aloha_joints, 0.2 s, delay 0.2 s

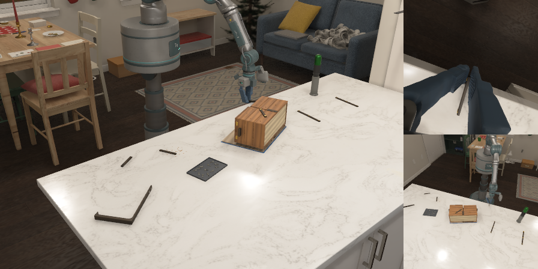R joints 12 81 70 -1 29 13, 644 -132 760, -1 -1 -100, 41 91 -1, 5. Torso joints 365. Base. Camera 1179 -2177 1674, -32 82 -47, 93 36 -1
[0.208, 1.409, 1.219, -0.018, 0.513, 0.233, 0.06, 0.365, 0.000, 0.000, 0.000]

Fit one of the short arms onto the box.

[0.066, 1.505, 1.056, -0.572, 0.792, 0.739, 0.03, 0.365, 0.000, 0.000, 0.000]
